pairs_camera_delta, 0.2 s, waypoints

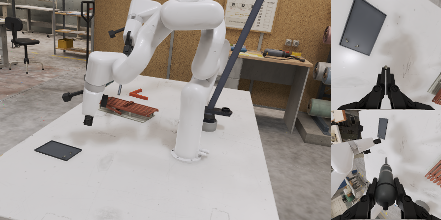R -168 -262 1351, -15 93 -35, 2 35 94, 35. L -300 37 1176, -27 81 52, -5 -55 83, 2. Camera 593, 10 -93 -35

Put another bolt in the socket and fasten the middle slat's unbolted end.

R: position x=+0 y=-1 z=+0 rotation rx=-0.2 ry=+0.0 rz=+0.0 grip=-15 | L: position x=+7 y=-4 z=+5 rotation rx=-0.2 ry=+8.3 rz=+5.1 grip=-2
